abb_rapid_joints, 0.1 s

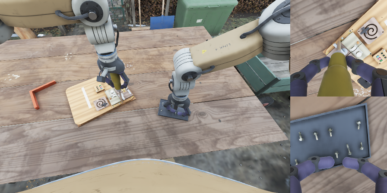R joints 100 3 -130 95 -56 8 -62, 350 -153 17, -6 -11 -99, -46 -88 13, 12, tips 0 -15 130, 0 14 131. L joints 103 8 -99 84 -84 12 65, 413 117 158, 0 0 -100, 18 98 0, 21, tips 0 18 145, 0 -20 146. Torso joints 470. Base. Head 0 57. Camera 95 0 566, 54 0 -84, 0 -100 0
T_ROB_R: MoveAbsJ [99.7,2.7,-129.9,95.3,-56.2,7.7,-61.7], vmax, fine, tool0;
T_ROB_R: g_MoveTo 11.8;
T_ROB_R: Set_thumb [0.0,-14.7,130.0];
T_ROB_R: Set_index [0.0,13.7,130.8];
T_ROB_L: MoveAbsJ [103.4,8.4,-99.0,84.2,-83.9,12.0,64.8], vmax, fine, tool0;
T_ROB_L: g_MoveTo 21.4;
T_ROB_L: Set_thumb [0.0,18.2,145.4];
T_ROB_L: Set_index [0.0,-19.8,146.0];
Set_torso [470.4];
Set_base [0.0,0.0,0.0];
Set_head [-0.1,57.0];

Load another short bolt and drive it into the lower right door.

T_ROB_R: g_MoveTo 11.9;
T_ROB_R: Set_thumb [0.0,-14.3,130.0];
T_ROB_R: Set_index [0.0,13.7,130.7];
T_ROB_L: MoveAbsJ [103.3,8.5,-98.9,84.7,-84.0,11.8,65.3], vmax, fine, tool0;
T_ROB_L: g_MoveTo 6.4;
T_ROB_L: Set_thumb [0.0,-11.8,129.4];
T_ROB_L: Set_index [0.0,24.1,118.9];
